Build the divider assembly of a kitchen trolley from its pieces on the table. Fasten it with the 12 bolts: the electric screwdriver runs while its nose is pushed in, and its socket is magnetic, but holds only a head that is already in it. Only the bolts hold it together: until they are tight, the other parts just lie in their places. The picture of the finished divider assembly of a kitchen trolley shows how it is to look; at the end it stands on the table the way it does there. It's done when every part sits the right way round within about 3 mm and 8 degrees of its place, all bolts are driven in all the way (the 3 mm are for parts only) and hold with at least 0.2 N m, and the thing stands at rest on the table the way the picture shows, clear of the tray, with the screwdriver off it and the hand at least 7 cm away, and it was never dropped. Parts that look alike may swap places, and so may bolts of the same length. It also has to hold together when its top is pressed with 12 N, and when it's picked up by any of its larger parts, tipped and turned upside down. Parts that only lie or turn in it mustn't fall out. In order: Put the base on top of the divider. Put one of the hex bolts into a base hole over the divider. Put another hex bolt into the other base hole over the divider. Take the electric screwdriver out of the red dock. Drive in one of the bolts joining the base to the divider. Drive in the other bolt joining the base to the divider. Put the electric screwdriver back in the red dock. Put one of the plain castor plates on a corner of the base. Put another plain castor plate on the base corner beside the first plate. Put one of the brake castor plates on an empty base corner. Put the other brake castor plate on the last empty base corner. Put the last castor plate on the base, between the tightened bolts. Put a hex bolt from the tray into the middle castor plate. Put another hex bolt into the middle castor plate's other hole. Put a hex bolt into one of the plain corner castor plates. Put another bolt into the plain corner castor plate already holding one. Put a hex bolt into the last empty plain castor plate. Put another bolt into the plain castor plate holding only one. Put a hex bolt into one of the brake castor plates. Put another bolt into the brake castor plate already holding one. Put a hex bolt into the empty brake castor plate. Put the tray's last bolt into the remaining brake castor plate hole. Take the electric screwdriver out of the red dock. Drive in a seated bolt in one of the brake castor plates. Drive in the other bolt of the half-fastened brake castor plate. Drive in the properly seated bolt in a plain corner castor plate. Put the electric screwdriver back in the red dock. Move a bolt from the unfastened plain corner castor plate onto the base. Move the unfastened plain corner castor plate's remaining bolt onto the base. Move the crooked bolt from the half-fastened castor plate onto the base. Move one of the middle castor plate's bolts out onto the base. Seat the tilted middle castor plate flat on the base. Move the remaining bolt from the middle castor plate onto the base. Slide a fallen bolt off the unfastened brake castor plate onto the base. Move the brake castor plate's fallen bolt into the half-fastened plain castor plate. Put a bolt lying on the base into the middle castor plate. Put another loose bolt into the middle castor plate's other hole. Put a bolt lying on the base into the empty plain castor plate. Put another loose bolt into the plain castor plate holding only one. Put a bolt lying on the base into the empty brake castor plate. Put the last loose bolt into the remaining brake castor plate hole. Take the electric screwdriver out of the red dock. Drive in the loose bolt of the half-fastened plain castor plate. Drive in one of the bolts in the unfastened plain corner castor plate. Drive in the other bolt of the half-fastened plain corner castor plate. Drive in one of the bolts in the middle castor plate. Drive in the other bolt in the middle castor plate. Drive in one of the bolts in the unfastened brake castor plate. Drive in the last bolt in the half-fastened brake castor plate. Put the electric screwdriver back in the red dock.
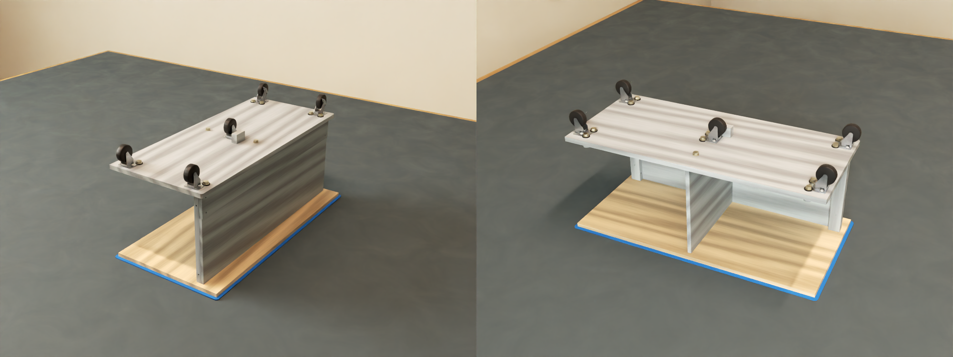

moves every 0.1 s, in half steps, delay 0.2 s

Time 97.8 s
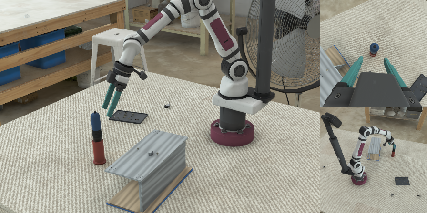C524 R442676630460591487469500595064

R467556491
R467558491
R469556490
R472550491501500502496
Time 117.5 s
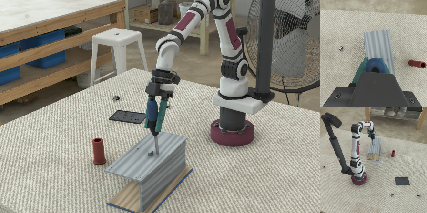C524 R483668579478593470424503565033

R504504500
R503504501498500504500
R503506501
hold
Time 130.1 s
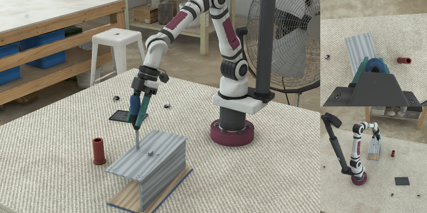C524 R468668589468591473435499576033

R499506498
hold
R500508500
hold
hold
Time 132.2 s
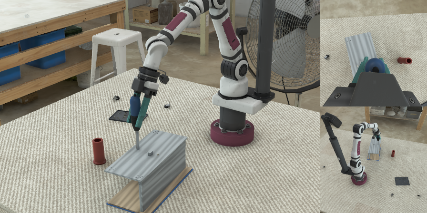C524 R468669589468591473435499576033

hold
hold
R499506498
hold
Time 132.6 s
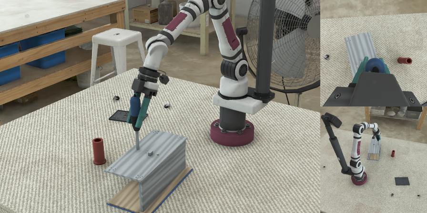C524 R468669589468591473435499576033

hold
R500506500
hold
hold
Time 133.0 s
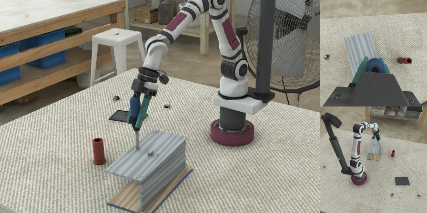C524 R468669589468591473435499576033

hold
R500506500
hold
R500506500
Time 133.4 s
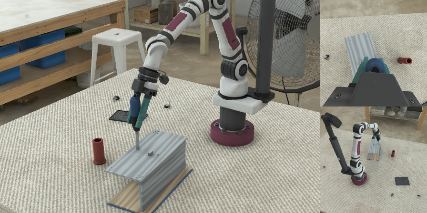C524 R468669589468591473435499576033

hold
R500508500
hold
hold
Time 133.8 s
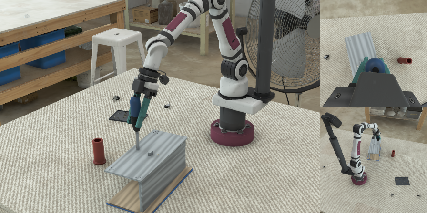C524 R468669589468591473434499575033

hold
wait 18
R500504500
R500500500
R500494500
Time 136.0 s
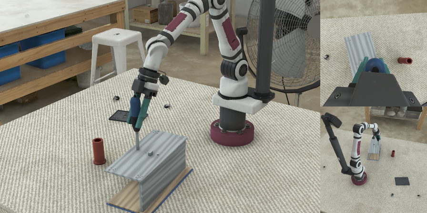C524 R468669589468591473435499576033

R500488500
R497478502500502500500
R490468506
R475472517498506501500
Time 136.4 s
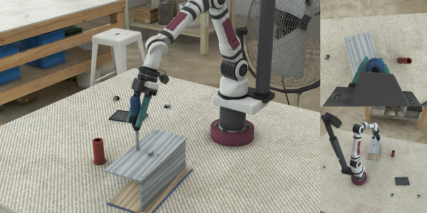C524 R468668589468591473435499576033

R461482532498512501500
R445496548500518500500
R433508560500520500500
R426514568500522500500
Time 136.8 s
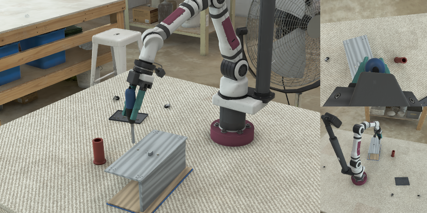C524 R463663593467590474438500579033

R425514571501524502500
R426516575501524502500
R429518578501524502500
R436522576501522502500
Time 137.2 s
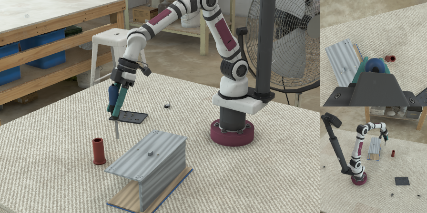C524 R448666606464591479451501587033

R443524570501518502500
R455526554501514502500
R471524538501510502500
R486522520501506502500
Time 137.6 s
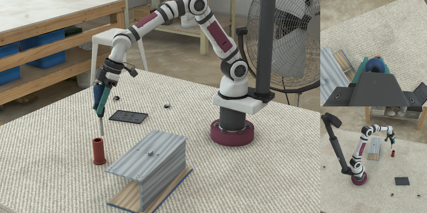C524 R434670621461591484465501594033

R493516508
hold
hold
R502498499
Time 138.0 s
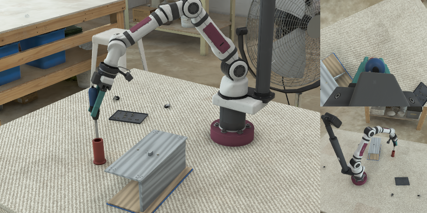C524 R429675626459590487469500595033

hold
hold
hold
hold
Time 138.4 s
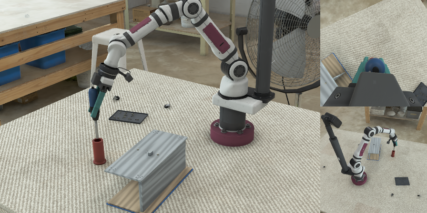C524 R429675626459590487469500595033

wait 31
R500500500
R500504500
R500512500
R500518500
R500526500
R501536502
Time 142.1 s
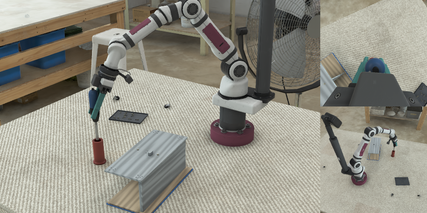C524 R429677626459590487469500595033

R501544502
R500546500
R502546499
R502540499
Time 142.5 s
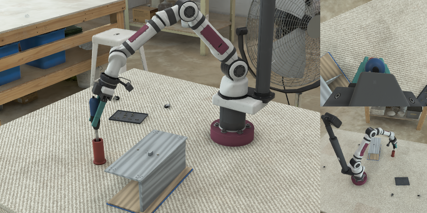C524 R429686626459590487469500595033

R503534501
R503526501
R500520500
R500516500
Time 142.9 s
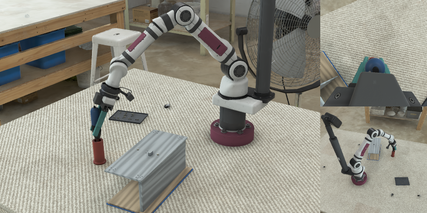C524 R430694626459590487469500595033

R500512500
R500508500
R500504500
R502502499
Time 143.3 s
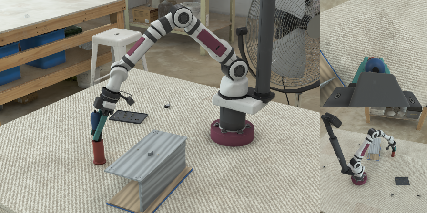C524 R429698626459590487469500595033

hold
hold
hold
hold
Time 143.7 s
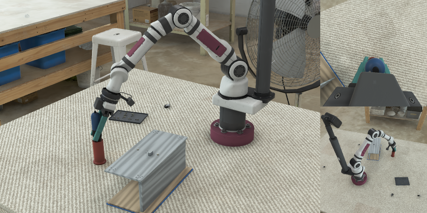C524 R429698626459590487469500595033

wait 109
R500502500500500500519
hold
hold
hold
R503496501
R507490500
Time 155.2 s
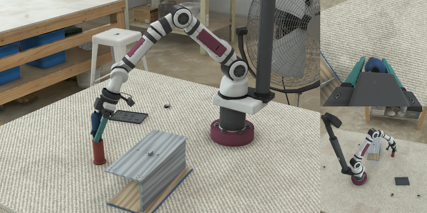C524 R429699626459590487469500595052

R511478503
R520464507
R527450510499502498500
R534446515496506498500
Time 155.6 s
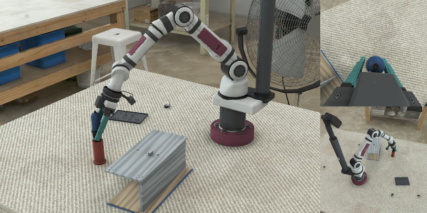C524 R431696627459590487469500595052

R538452522492512493477
R537466532483522491500
R533484541475534489500
R525500551470546487500
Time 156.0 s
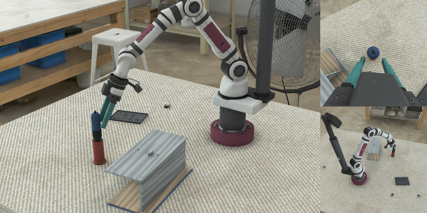C524 R438686630460590486473503596052

R516510560467554487500
R507514568467558487500
R497514575467558487500
R490516579468558488500
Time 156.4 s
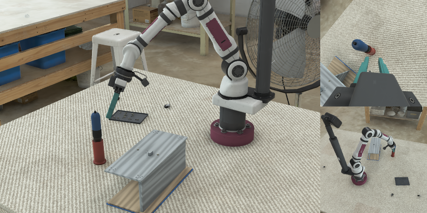C524 R443685641462590479505525597029

R483518583469558490500
R481520587469560490500
R479518588467560491500
R479518588468560493500
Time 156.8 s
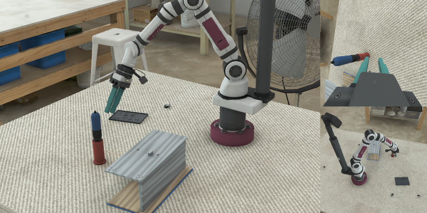C524 R441688657460588473546545577029

R480518590466558494500
R480518590466558497500
R482518589465558499500
R483518591466560501500
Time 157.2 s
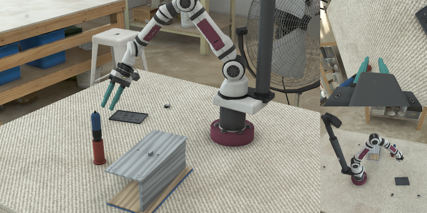C524 R436692676453583470575555537029

R486518591467560503500
R488518592468560505500
R492518595468560505500
R494518598468560505500
